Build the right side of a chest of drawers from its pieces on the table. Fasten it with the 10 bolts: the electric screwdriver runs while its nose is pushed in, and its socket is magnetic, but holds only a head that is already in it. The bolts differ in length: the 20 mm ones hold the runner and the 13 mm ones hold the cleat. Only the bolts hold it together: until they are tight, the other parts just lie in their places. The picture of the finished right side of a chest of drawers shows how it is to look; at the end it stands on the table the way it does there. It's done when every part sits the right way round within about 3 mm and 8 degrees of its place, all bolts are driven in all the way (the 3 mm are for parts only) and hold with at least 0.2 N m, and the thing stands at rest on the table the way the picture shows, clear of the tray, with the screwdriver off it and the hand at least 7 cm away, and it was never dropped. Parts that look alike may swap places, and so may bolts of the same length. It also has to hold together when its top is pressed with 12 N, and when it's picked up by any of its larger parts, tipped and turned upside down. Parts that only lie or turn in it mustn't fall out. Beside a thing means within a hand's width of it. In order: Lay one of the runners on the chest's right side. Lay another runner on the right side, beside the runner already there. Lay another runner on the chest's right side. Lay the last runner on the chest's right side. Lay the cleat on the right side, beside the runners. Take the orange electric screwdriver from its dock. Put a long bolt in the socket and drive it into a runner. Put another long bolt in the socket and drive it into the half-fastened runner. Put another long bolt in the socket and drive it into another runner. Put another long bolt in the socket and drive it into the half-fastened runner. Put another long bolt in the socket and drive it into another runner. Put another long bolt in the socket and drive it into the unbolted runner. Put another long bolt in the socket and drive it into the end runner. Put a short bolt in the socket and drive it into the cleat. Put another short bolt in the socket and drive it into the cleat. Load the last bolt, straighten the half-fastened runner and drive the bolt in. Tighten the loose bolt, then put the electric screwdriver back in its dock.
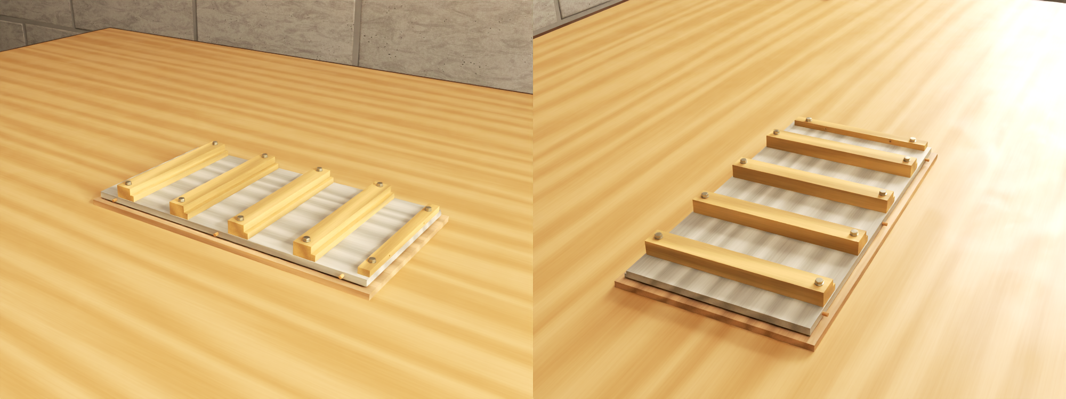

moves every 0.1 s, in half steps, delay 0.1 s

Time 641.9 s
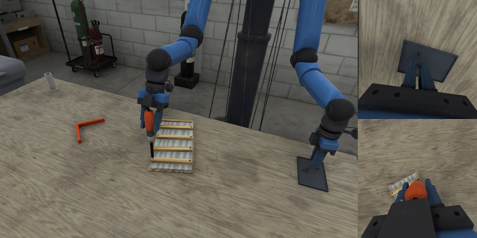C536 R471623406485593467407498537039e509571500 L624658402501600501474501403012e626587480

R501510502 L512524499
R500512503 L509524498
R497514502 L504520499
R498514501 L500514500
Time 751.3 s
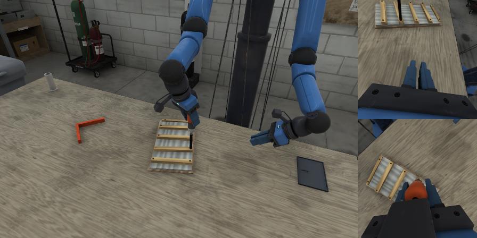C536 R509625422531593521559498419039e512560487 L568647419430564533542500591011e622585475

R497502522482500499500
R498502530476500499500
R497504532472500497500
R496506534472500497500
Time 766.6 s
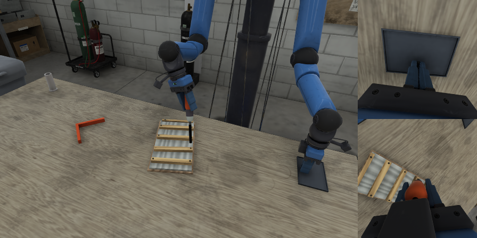C536 R508623439535590476558459430039e518586526 L615665398501600501457501410006e624585474

hold
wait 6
L503498500
L504498499
L504500499
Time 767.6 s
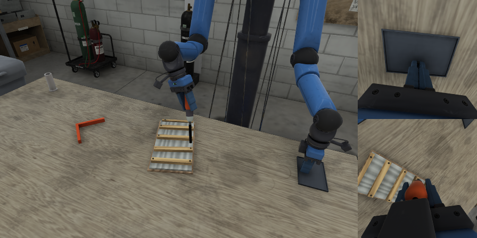C536 R508623439535590476558459430039e518586526 L615665398501600501457501410006e624585474

hold
L502500499500500500504
hold
hold
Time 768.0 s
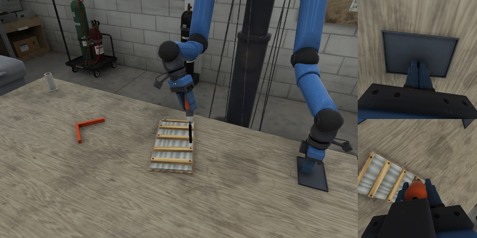C536 R508623439535590476558459430039e518586526 L616665398501600501457501410006e624585474

hold
hold
hold
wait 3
L500498503
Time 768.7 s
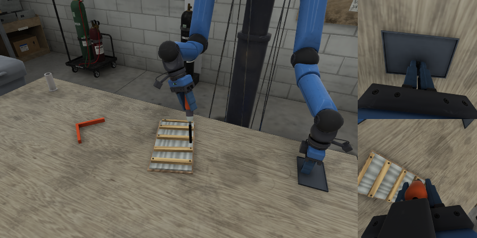C536 R508623439535590476558459430039e518586526 L616665398501600501457501410010e624585474

L497498502
L495498504
L494500505
L495502504
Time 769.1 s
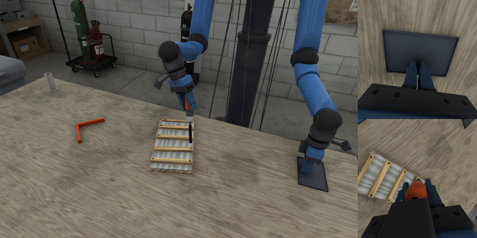C536 R508623439535590476558459430039e518586526 L615665398501600501457501410010e624585474

L498504501
hold
L500502500
hold
L500502500500500500490
hold
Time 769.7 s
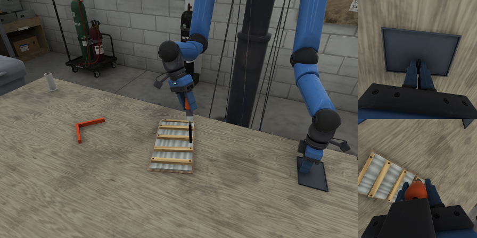C536 R508623439535590476558459430039e518586526 L615665399501600501457501410010e623585474

hold
hold
hold
hold
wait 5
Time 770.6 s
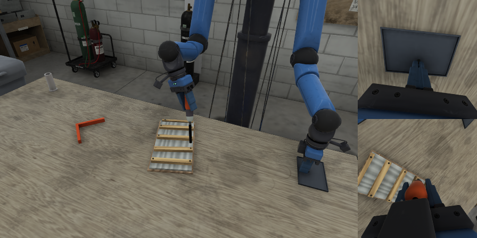C536 R508623439535590476558459430039e518586526 L615665398501600500457501410001e623585474

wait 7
R503496500502504499500 L502498503
R507494499503512498500 L501492504
R513492497505524493500 L498482501500498500500
R519490495509540488500 L496474501501494502500
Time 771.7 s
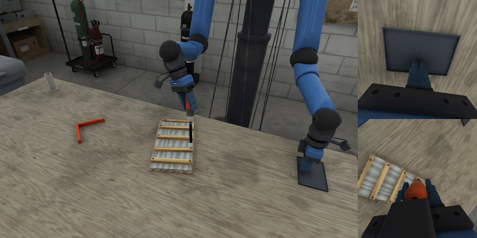C536 R509623439535590475552459425039e518586526 L615664399501600501457501410001e623585475

R525486496513552485500 L489470506504482505500
R528482496516560482500 L482472509506468508500
R529480495517564479500 L474480513509454511500
R529480495517566479500 L467488513513442513500
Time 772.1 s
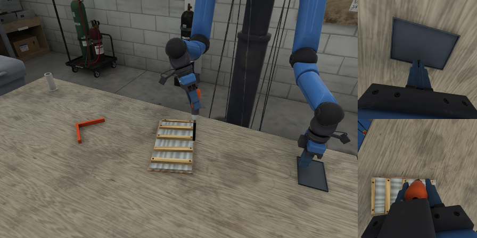C536 R514620437534589470512465407039e520587528 L611658400496600503474502403001e623585476

R529480495516566478500 L462494517515434513500
R531480494516566475500 L461494518518432514500
R531480494516566475500 L462492520521432514500
R529482495516566475500 L461492518523432513500
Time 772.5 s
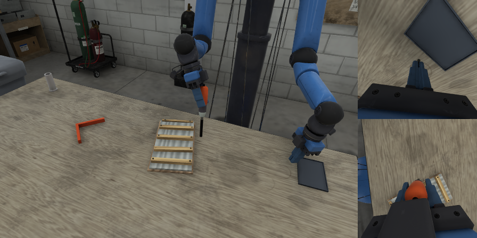C536 R521616436532588464459479411039e523588531 L603657404483598510524514404001e623585476

R531482494515564473500 L459492519524434511500
R531480494515564473500 L459492519527434509500
R529482495515564470500 L461492518532436508500
R531482494514564469500 L462492517535436508500
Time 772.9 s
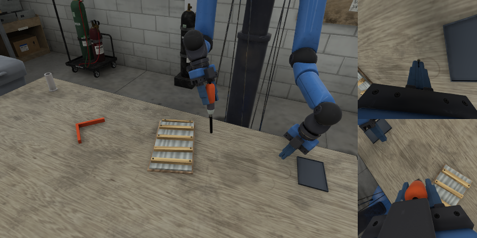C536 R528612434530586459419500442039e525589533 L594655408469593517565534433001e623585476

R531482494514564469500 L462492517535436506500
R531480494514564469500 L462494517537438504500
R529482495513562467500 L461492518539440505500
R528482493513562467500 L461490518541442504500
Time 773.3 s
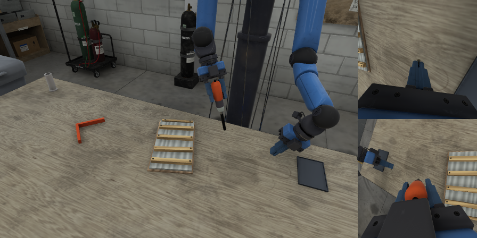C536 R534608433528584453404525489039e527589534 L585654411455586523585549482001e623585475

R528486493511556469500 L461488518542442502500
R528492493509548473500 L461488518545444503500
R525502496507538479500 L464490518548446500500
R519508495505524486500 L464490518550448499500
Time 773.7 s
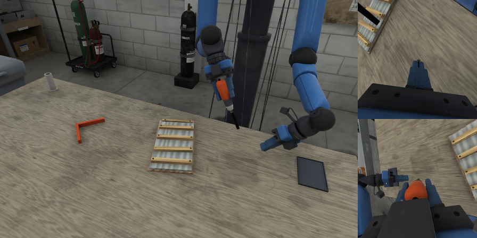C536 R540607431526582449415545529039e529589535 L577651415443577528581547536001e622585475

R515510496502512493500 L462490517552450498500
R510510497 L462490517553452499500
R504506499 L467492516550456499500
L470492513546462497500
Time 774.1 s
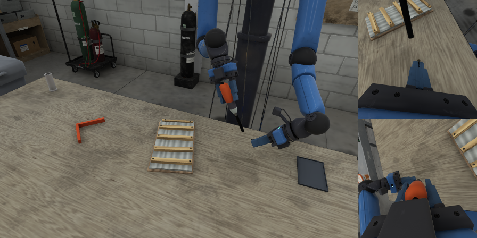C536 R543609430525582448420548537039e529589536 L568650419432565533559522578001e621585474

R500498500 L476492511536472497500
L483496508524482499500
L492498503513492500500
L498498501
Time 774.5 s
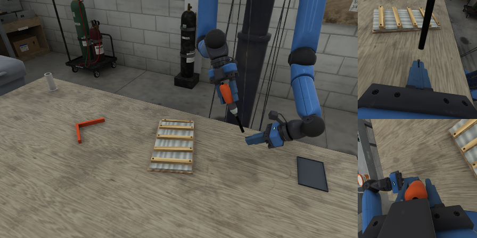C536 R543609430525582448420548537039e529589536 L564649421427558535543500590001e621584474

hold
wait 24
R501500502
R504504499
R507510499
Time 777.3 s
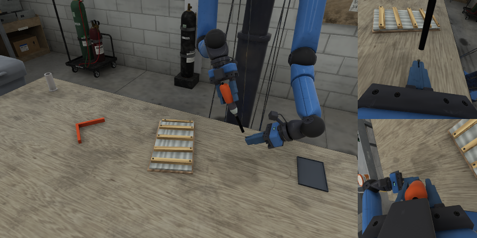C536 R543610430525582448420548537039e529589536 L564649421427558535543500590001e621584473

R509514498
R509516498
R508514497
R506510498
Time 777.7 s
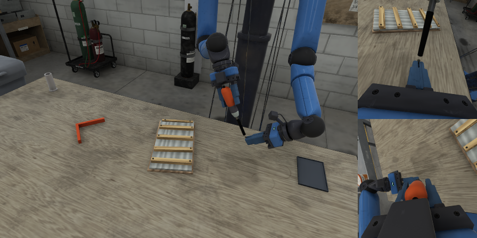C536 R545613429525582448420547537039e530589536 L564649421427558535543500590001e621584473

R504506499
R504506499
R507508499 L500498500500498500500
R506510501
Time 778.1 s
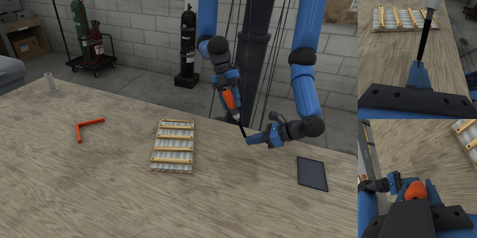C536 R546615429525582448420548537039e530589536 L564649421427559535543500590001e621584473

R506510501
R506510501 L498494501
R504510499
R504508499
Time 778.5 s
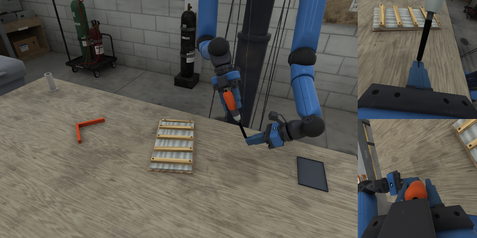C536 R547616429525582448420548536039e530590537 L564649421427559534542499591001e621585474

hold
hold
R503504500
R500502500
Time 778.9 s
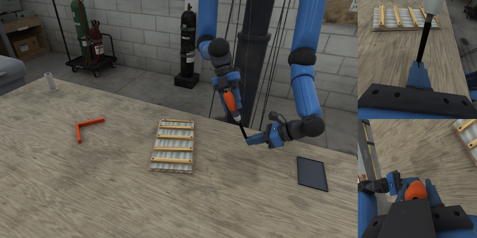C536 R547617428525582448420548536039e530590537 L564649421427559534542500591001e621585474

R498498501
R498496501
hold
R500498500
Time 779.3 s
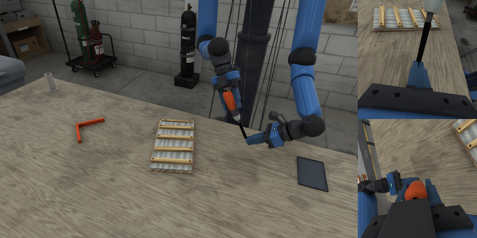C536 R547616429525582448420548537039e530589537 L564649421427559534542500591001e621585474

hold
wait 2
R501500502
hold
hold
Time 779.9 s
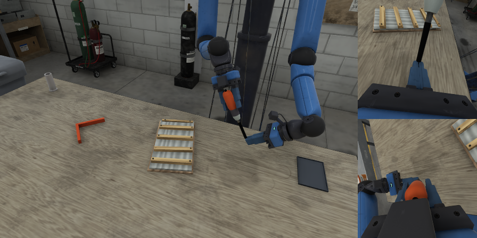C536 R546616429525582448420548537039e530589537 L564649421427559534542500591000e621585474

hold
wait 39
L498498501500500500514
L498498501500500500510
hold
